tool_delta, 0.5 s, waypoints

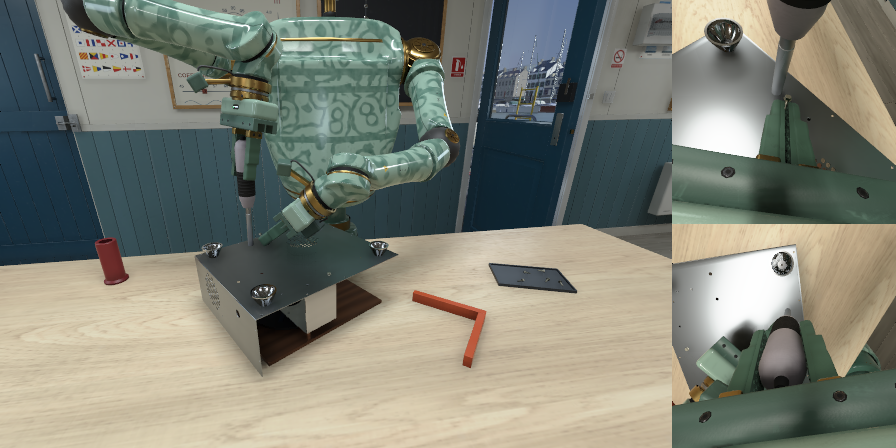R -168 108 564, -17 98 -9, -71 -6 71, 31. L -139 242 572, -76 61 21, 27 1 96, 2. Base. Camera 364, 0 35 94, 100 1 0

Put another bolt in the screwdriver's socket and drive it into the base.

R501491501495499498490 L485502511499497499498 B500500500
